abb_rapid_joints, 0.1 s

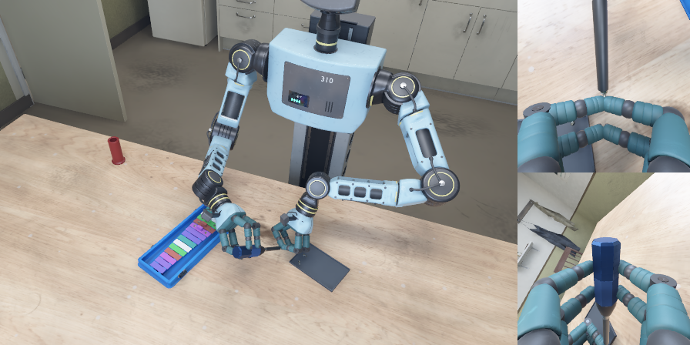R joints 13 11 -20 96 69 -46 90, 556 4 141, 51 83 -24, 40 -47 -79, 20, tips 19 -17 128, 19 19 130, -19 20 130, -19 -17 129. L joints 51 41 -87 119 -155 68 -31, 440 62 30, 50 -20 -85, -44 -90 -4, 0, tips 19 5 107, 19 -4 108, -19 -6 108, -19 5 108. Torso joints 674. Base. Camera 1144 276 987, -68 -29 -67, -42 91 3
T_ROB_R: MoveAbsJ [13.2,11.3,-19.8,96.0,69.3,-46.1,89.9], vmax, fine, tool0;
T_ROB_R: g_MoveTo 20.1;
T_ROB_R: Set_thumb [18.7,-16.9,128.4];
T_ROB_R: Set_index [18.6,19.4,130.5];
T_ROB_R: Set_middle [-18.6,20.3,130.5];
T_ROB_R: Set_ring [-18.6,-16.8,128.9];
T_ROB_L: MoveAbsJ [50.9,41.5,-86.5,119.1,-155.4,68.2,-31.1], vmax, fine, tool0;
T_ROB_L: g_MoveTo 0.0;
T_ROB_L: Set_thumb [18.7,4.8,107.1];
T_ROB_L: Set_index [18.6,-4.1,107.7];
T_ROB_L: Set_middle [-18.6,-5.7,108.1];
T_ROB_L: Set_ring [-18.6,5.1,108.1];
Set_torso [673.8];
Set_base [0.0,0.0,0.0];

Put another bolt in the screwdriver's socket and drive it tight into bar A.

T_ROB_R: MoveAbsJ [13.2,11.3,-19.7,96.1,69.3,-46.1,90.0], vmax, fine, tool0;
T_ROB_R: g_MoveTo 5.5;
T_ROB_R: Set_thumb [18.7,4.9,118.4];
T_ROB_R: Set_index [18.6,-18.2,107.8];
T_ROB_R: Set_middle [-18.6,-17.3,108.1];
T_ROB_R: Set_ring [-18.6,17.3,108.5];
T_ROB_L: MoveAbsJ [51.0,41.3,-86.5,118.9,-155.4,68.2,-31.1], vmax, fine, tool0;
T_ROB_L: Set_thumb [18.8,2.2,105.4];
T_ROB_L: Set_index [18.6,2.4,102.4];
T_ROB_L: Set_middle [-18.6,2.2,102.1];
T_ROB_L: Set_ring [-18.6,-2.7,102.2];
